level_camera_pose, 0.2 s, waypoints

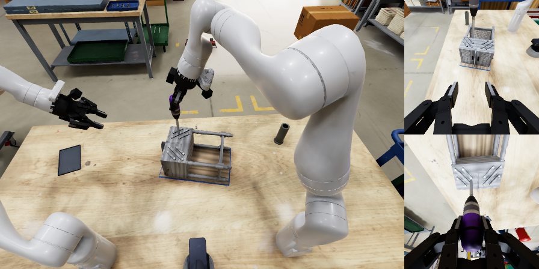R -94 481 541, -38 92 7, -19 -1 -98, 33. L -389 557 530, 78 62 5, 7 0 -100, 50. Camera 821, 0 77 63, 100 0 0
R476620385462592507481499402033 L403639382578562505507500400050

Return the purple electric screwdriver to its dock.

R476620385461592507481499402022
